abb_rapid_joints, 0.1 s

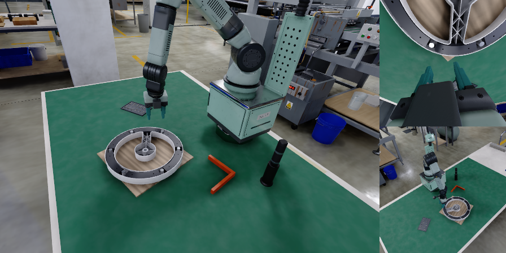R joints 27 42 14 126 -58 23 -36, 353 -166 102, -5 -16 -99, 96 -26 0, 53. Camera 659 572 616, -45 -67 -58, -85 52 6
MoveAbsJ [27.2,42.3,13.9,125.9,-57.9,22.7,-35.6], vmax, fine, tool0;
g_MoveTo 53.1;

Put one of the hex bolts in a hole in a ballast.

MoveAbsJ [29.4,44.0,12.9,119.2,-53.2,29.5,-36.5], vmax, fine, tool0;
g_MoveTo 57.1;
